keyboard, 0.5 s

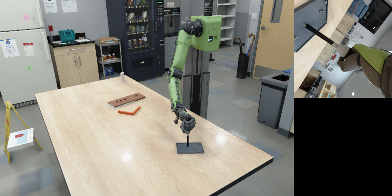R 169 632 1016, -46 4 -89, 89 2 -46, 0, tips 35 64 102, 20 38 67, 5 37 67, -10 35 60. Base. Camera 778, -2 40 92, 100 4 0

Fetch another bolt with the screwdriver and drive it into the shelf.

> a22 w8
